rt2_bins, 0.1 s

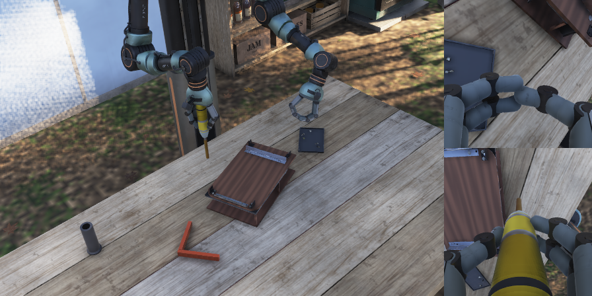R 379 -284 1031, 0 2 -100, -93 -36 -1, 24, tips 0 -21 145, 12 21 146, -12 19 147. L 427 107 870, 0 -56 -83, -62 -65 44, 0, tips 0 5 128, 12 -3 130, -12 -4 130. Base. Camera 1516 -1013 2012, -64 44 -63, 62 78 -8

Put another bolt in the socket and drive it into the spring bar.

0 128 128 128 128 128 128 238 128 128 128 128 128 128 128 128 128 128 128 128 128 128 128 255 128 128 128 128 128 128 128 128 128 131 150 128
